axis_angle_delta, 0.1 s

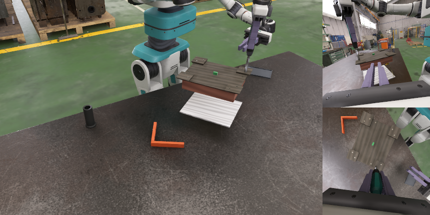R 559 -85 323, -4 -2 -100, -51 86 0, 27. L 448 70 220, -1 -99 -14, -100 1 0, 13. Base. Camera 1045 -1125 802, -56 58 -59, 72 69 0

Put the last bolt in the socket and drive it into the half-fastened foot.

right position: -0.1 0.1 0.0; gripper: 0.0
left position: 0.0 0.0 0.0; rotation: -0.01 0.93 -0.35 0.1
base: 0.0 0.0 0.0
